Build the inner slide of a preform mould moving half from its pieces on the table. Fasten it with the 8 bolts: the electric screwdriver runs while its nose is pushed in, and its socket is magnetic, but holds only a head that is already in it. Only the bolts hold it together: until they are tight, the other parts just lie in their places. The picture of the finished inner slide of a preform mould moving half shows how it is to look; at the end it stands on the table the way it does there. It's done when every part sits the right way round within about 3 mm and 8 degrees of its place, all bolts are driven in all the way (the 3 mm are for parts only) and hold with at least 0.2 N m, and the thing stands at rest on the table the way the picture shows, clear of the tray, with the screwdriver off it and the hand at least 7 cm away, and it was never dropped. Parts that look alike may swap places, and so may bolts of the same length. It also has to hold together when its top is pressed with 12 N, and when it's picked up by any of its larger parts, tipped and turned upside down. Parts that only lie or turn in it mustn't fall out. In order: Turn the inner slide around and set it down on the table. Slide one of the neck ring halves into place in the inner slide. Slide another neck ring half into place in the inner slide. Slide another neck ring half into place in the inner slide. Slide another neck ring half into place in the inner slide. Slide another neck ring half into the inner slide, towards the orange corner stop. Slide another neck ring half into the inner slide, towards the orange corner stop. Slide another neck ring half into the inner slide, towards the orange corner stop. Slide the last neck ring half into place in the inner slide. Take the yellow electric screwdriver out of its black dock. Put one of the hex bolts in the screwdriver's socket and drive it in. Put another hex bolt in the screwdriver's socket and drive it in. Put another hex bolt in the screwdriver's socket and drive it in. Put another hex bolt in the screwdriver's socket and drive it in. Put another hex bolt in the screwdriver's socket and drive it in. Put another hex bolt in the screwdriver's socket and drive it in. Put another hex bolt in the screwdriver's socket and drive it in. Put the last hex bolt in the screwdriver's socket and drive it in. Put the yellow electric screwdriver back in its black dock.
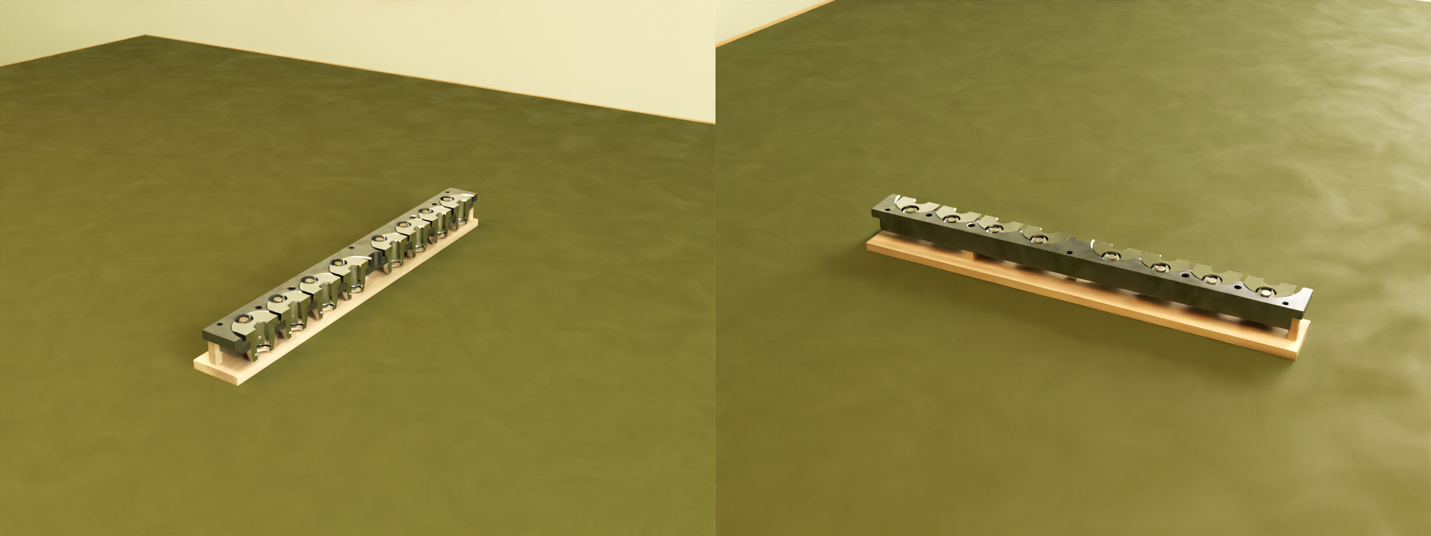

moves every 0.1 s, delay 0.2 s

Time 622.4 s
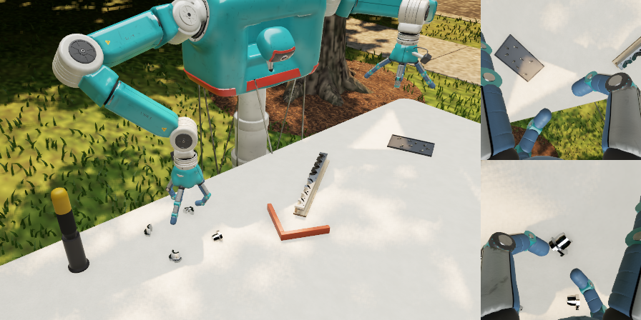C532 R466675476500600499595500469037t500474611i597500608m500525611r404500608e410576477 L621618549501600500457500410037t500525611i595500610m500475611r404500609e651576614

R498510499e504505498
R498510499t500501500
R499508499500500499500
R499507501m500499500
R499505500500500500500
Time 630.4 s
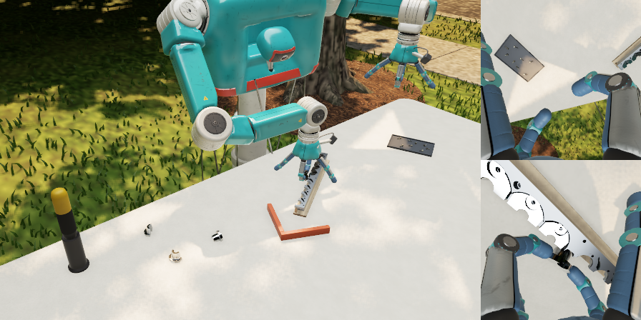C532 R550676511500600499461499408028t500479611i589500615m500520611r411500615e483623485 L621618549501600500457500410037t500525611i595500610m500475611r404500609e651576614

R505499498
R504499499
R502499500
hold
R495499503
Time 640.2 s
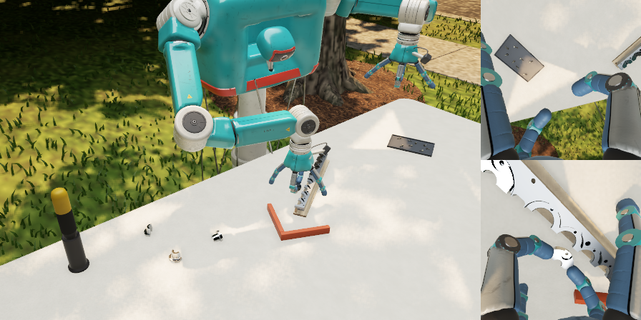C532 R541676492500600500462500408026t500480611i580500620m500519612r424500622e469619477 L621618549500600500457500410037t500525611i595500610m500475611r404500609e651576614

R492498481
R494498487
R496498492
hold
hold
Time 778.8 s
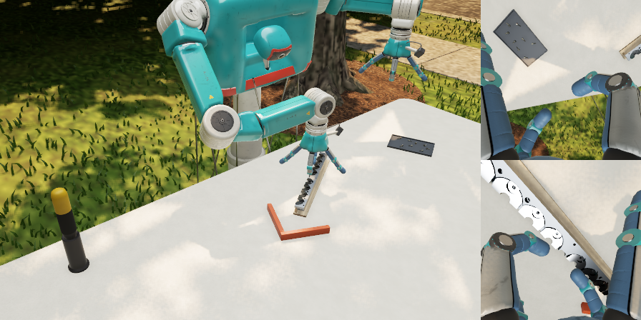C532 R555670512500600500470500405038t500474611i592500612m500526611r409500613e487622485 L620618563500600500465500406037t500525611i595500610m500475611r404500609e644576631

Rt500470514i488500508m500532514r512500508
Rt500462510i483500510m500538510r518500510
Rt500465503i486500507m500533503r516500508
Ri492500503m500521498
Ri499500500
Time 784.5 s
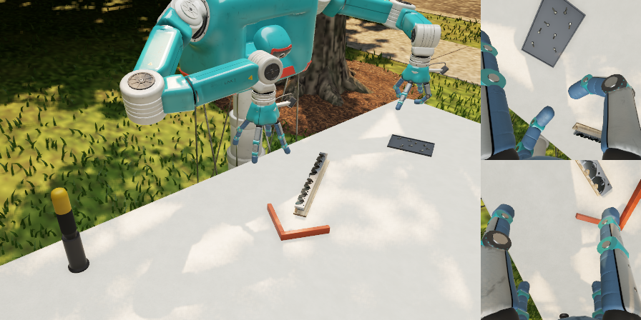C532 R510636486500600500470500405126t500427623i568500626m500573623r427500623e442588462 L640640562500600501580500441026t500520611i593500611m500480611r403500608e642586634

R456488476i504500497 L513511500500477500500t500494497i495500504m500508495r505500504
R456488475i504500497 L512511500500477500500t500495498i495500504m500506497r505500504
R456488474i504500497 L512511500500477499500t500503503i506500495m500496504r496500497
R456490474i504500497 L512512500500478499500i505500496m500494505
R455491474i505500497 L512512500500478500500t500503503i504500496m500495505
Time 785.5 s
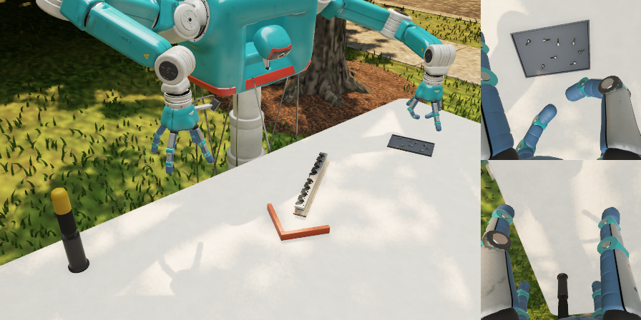C532 R462625458500600500470500405126t500427623i568500626m500573623r427500623e406537489 L654655562499600501597501523019t500516611i596500609m500484611r404500609e640595632

R454490476i504500497m500499500r501500500 L511512500500477500500t500499500m500502500
R455490476500498500500t500501500i504500497 L511512500500478500500t500498499i499500500m500504498
R458488476500495500500t500502500i502500497m500498500r503500500 L511512500500478500500t500496498i496500503m500507496r503500502
R462490478500485501500t500505500i500500497m500495500r505500500 L511512500501477499500t500494496i495500504m500510494r506500505
R465493482500473501500t500507500i496500497m500493500r507500500 L511512500501478499500t500496497i495500504m500507496
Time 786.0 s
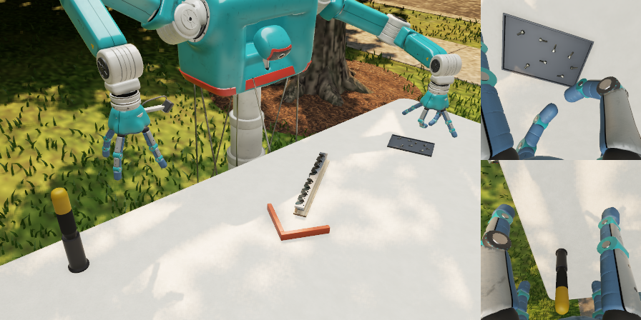C532 R436619443500600500475500403126t500429623i568500626m500571623r430500623e406528497 L661663562499600501576501565010t500513610i594500610m500489609r405500610e638599630

R469497484500464500500t500511500i493500498m500489500r510500500 L510513500500481500500t500501502i502500499m500497503r497500498
R472498485500460500500t500510500i492500499m500489500r507500500 L508514500500485500500t500503503i505500496
R473499486500458500500t500508500i490500499m500489500r512500500 L506513500500489500500i505500496
R474499486499458500500t500506500i490500500m500489500r512500500 L504512500500491500500
R474498486499458501500t500505500i490500500m500489500r512500500 L502511501500494500500
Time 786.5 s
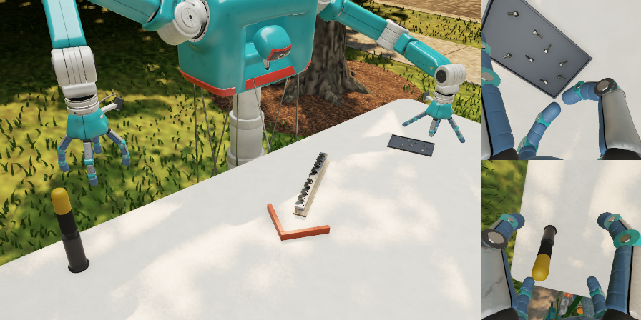C532 R421618435500600500536500407102t500442624i559500624m500558624r441500623e404531497 L665670561498600501554500584010t500512611i595500609m500488611r405500609e637603626

R474498486500458501500t500506500i489500500m500489500r512500500 L500510501500497499500
R477498486500461500500t500506500i489500500m500489500r512500500 L499508500
R479498487500466500500t500507500i489500500m500490500r506500500 L500506500
R484498492500474500500t500508500i496500500m500495500r505500500 L500504500
R490498495500483500500t500509500i495500500m500495500r505500500 L500503500
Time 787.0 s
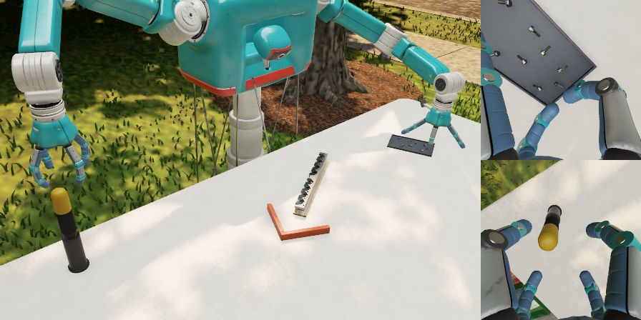C532 R408618428500600500589500454078t500450624i544500624m500542624r458500623e403536494 L666676561499600501549499587012t500513611i595500610m500487611r404500609e635606624

R495499498500491500500t500508500i496500500r504500500 L500501500
Rt500500499i493500499m500494499r506500499
Rt500508498i483500496m500484496r516500496
Rt500516496i474500492m500475492r525500492
Ri479500493m500479493r521500493
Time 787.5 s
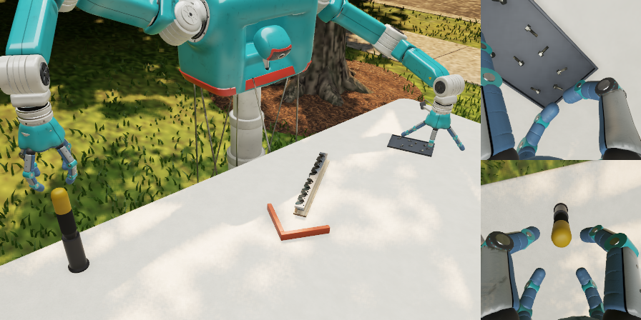C532 R405619426500600500595500469062t500459623i535500623m500534623r465500622e403538493 L666677561499600501549500587012t500513611i595500610m500487611r404500609e635606624

Rt500498501i511500502m500511502r489500502 L500498500500499500500
Ri519500505r481500505
hold
Rm500510502r491500502
R499499501
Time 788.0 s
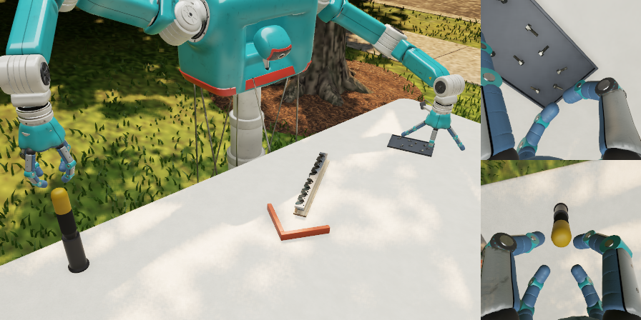C532 R405618426500600500595500469057t500464623i534500623m500534622r466500622e403538493 L666677561499600501549500587012t500513611i595500610m500487611r404500609e635606624

R499505501
R500513501499500501500i499500500m500499500r501500500
R500520501t500504499i493500499m500493499r506500499
R500523501t500509498i488500497m500487497r512500497
R500522501t500514496i480500494m500480494r520500494
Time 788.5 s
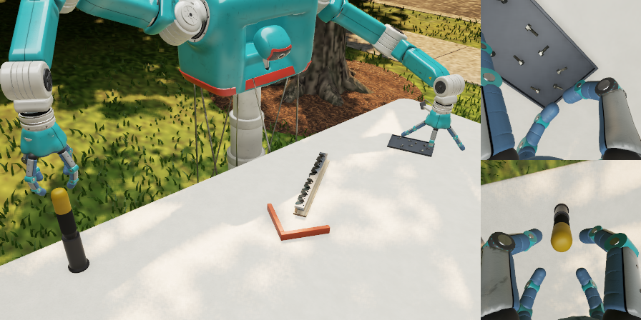C532 R405624426499600499595501469060t500463623i536500623m500536623r464500623e403539492 L666677561499600501549500587012t500513611i595500610m500487611r404500609e635606624

R500520500t500513497i483500495m500482495r518500495
R499521501t500496502i507500503m500507503r494500503
R499522501t500493504i512500505m500512505r489500505
R499522501t500492504i513500505m500515505r487500505
R499513500t500500501i503500501m500504501r497500501 L499498500
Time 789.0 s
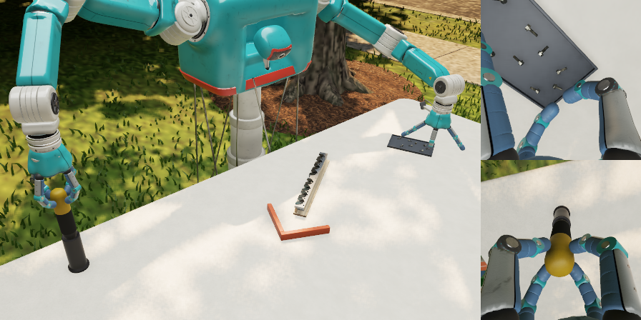C532 R405637427499600500595501469043t500470622i528500622m500527622r473500622e404545488 L666677561499600501549500587012t500513611i595500610m500487611r404500609e635606624

R500507502i499500500m500499500r501500500
R500504501i497500499
hold
hold
R500499501t500505500i496500500m500495500r505500500
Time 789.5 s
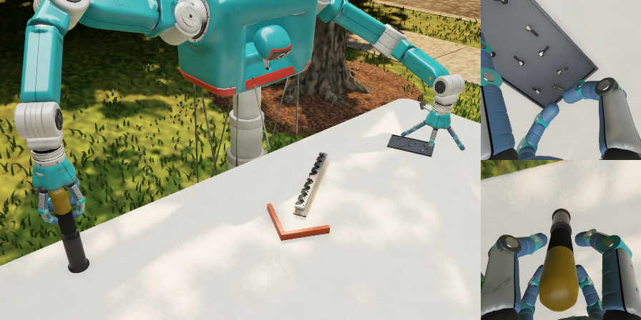C532 R405642427499600499595501469047t500470623i531500623m500530624r469500623e404547486 L666677561499600501549499587012t500513611i595500610m500487611r404500609e635606624

Rt500506500m500494500r506500500
Ri496500501m500494500
Rt500506500i495500501m500494500r506500500
Rt500506500i495500500m500494500r506500500
Rt500506500i494500500m500494500r506500500
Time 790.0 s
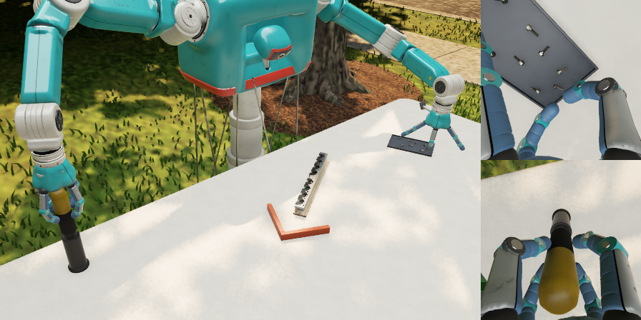C532 R405642427499600499595501469035t500476623i526500624m500524624r475500623e404547486 L666677561499600501549499587012t500513611i595500610m500487611r404500609e635606624

Rt500501499i493500499m500496499r506500499
Rt500500499m500499499r501500499
Rt500508497i492500497m500490496r509500496
Rt500518493i480500490m500477489r522500489
Rt500525486i469500480m500466479r533500479
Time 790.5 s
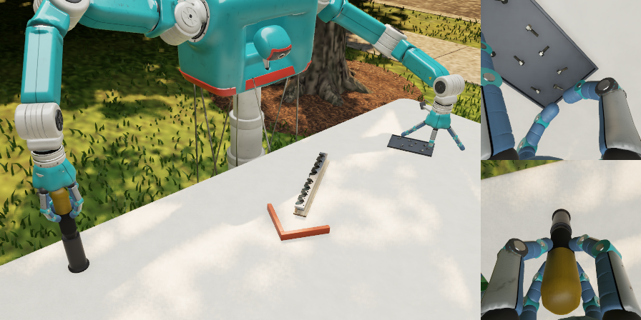C532 R405642427499600500595501469030t500478623i522500624m500522624r478500624e404547486 L666677561499600501549500587012t500513611i595500610m500487611r404500609e635606624

Rt500526484i467500477m500465476r535500476
Rr534500477
Rt500525485i468500478
hold
hold
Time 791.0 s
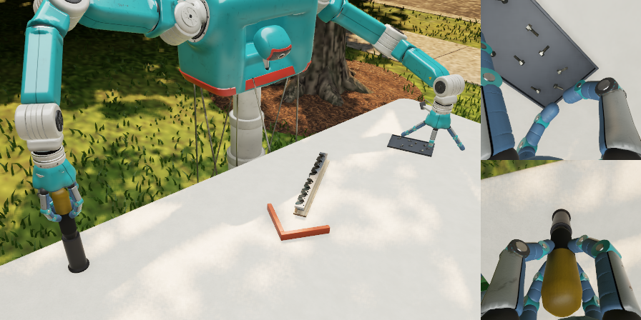C532 R405642427499600499595501469026t500481623i520500623m500521623r480500623e404547486 L666677561499600501549500587012t500513611i595500610m500487611r404500609e635606624

hold
hold
hold
hold
hold
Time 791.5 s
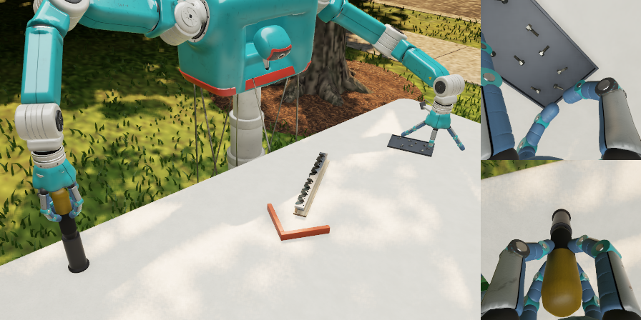C532 R405642427499600499595501469026t500481623i520500623m500521623r480500623e404547486 L666677561499600501549499587012t500513611i595500610m500487611r404500609e635606624

hold
hold
hold
hold
hold
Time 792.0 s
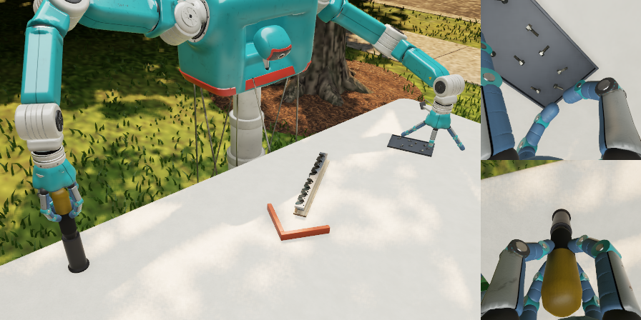C532 R405642427499600499595501469026t500481623i520500623m500521623r480500623e404547486 L666677561499600501549499587012t500513611i595500610m500487611r404500609e635606624

hold
hold
hold
hold
hold
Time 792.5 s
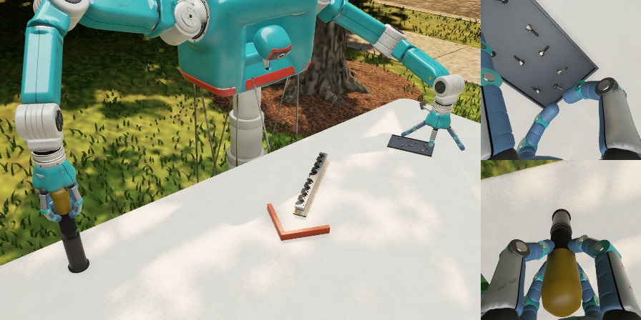C532 R405642427499600499595501469026t500481623i520500623m500521623r480500623e404547486 L666677561499600501549499587012t500513611i595500610m500487611r404500609e635606624

hold
hold
hold
hold
hold
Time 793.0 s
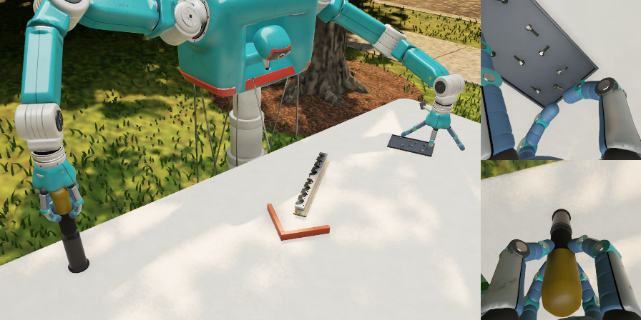C532 R405642427499600499595501469026t500481623i520500623m500521623r480500623e404547486 L666677561499600501549499587012t500513611i595500610m500487611r404500609e635606624

Rm499465476
Rm499465476
Rm499465476
Rm499465476
Rm499465476
Rm499465476
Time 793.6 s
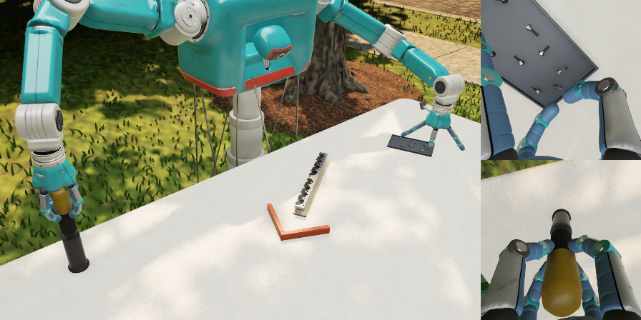C532 R405642427499600499595501469026t500481623i520500623m500521623r480500623e404547486 L666677561499600501549499587012t500513611i595500610m500487611r404500609e635606624

Rm499465476
Rm499465476
Rm499465476
Rm499465476
Rm499465476
Rm499465476
Rm499465476
Rm499465476
Rm499465476
Rm499465476
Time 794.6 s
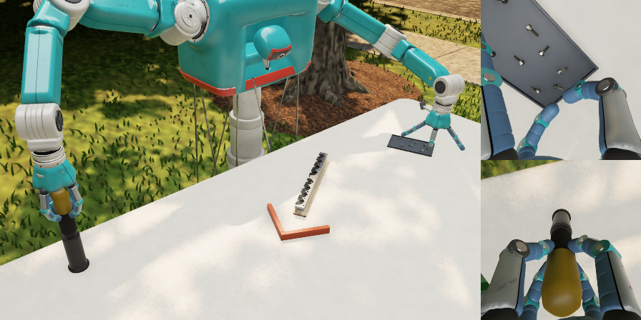C532 R405642427499600499595501469026t500481623i520500623m500521623r480500623e404547486 L666677561499600501549499587012t500513611i595500610m500487611r404500609e635606624

Rm499465476
Rm499465476
Rm499465476
Rm499465476
Rm498465476
Rm498465476
Rm498465476
Rm498465476
Rm498465476
Rm498465476
Rm498465476
Rm498465476
Rm498465476
Rm498465476
Rm498465476
Rm498465476
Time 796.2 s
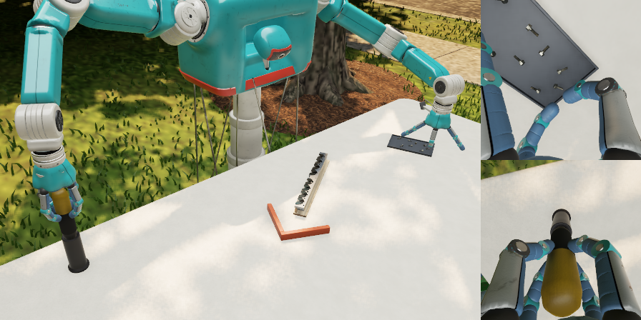C532 R405642427499600499595501469026t500481623i520500623m500521623r480500623e404547486 L666677561499600501549499587012t500513611i595500610m500487611r404500609e635606624

Rm498465476
Rm498465476
Rm498465476
Rm498465476
Rm498465476
Rm498465476
Rm498465476 L500500501
Rm498465476 L500502501
Rm498465476 L499503501
Rm498465476 L499503501
Rm498465476 L500504501500499500500t500499500m500501500
Rm498465476 L500504500
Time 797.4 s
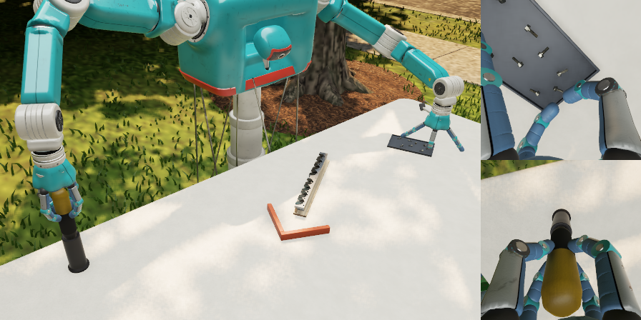C532 R405642427499600499595501469026t500481623i520500623m500521623r480500623e404547486 L666679561499600501549500587012t500513611i595500610m500487611r404500609e635607623

Rm498465476 L500504500
Rm498465476 L500503500
Rm498465476 L499503501
Rm498465476 L499504500
Rm498465476 L500503500
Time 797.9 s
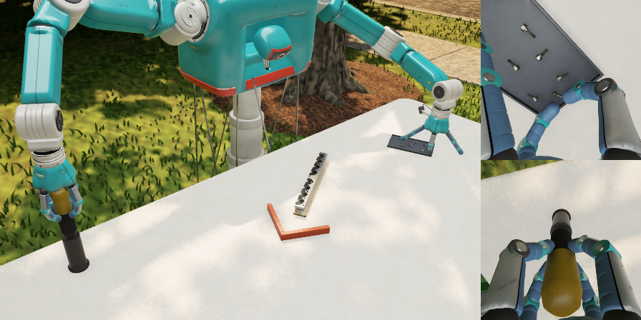C532 R405642427499600499595501469026t500481623i520500623m500521623r480500623e404547486 L666682561499600501548500588010t500512611i595500610m500488611r404500609e634608622

Rm498465476 L500501500
Rm498465476 L500500501
Rm498465476 L500501501
Rm497465476 L500501500
R500499501m497465476 L500499501
